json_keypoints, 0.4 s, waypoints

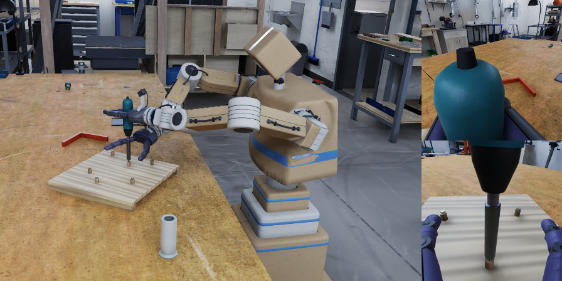R 630 81 847, 70 69 -21, 70 -71 0, 126, tips 0 -75 146, 0 74 147. L 653 15 977, 69 -72 -8, -72 -69 2, 0, tips 0 -23 143, 0 -30 157. Base. Camera 707 1523 1440, -24 -91 -35, -97 23 5
{"right": {"points": [546.3, -1.7, 872.0, 578.3, 132.7, 846.9, 681.1, 29.0, 847.4], "thumb": [0.0, -74.5, 146.1], "index": [0.0, 73.9, 146.7]}, "left": {"points": [570.4, 102.0, 986.2, 645.8, 8.6, 977.0, 660.3, 22.4, 976.6], "thumb": [0.0, -22.9, 143.1], "index": [0.0, -30.0, 157.4]}, "base": [0.0, 0.0, 0.000]}

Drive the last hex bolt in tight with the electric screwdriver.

{"right": {"points": [546.2, -1.8, 872.1, 578.3, 132.7, 846.9, 681.1, 28.9, 847.5], "thumb": [0.0, -73.8, 146.1], "index": [0.0, 74.4, 146.8]}, "left": {"points": [568.9, 101.7, 987.3, 644.2, 8.3, 977.3, 658.6, 22.1, 976.9], "thumb": [5.0, -56.9, 110.2], "index": [-5.0, 27.0, 138.4]}}
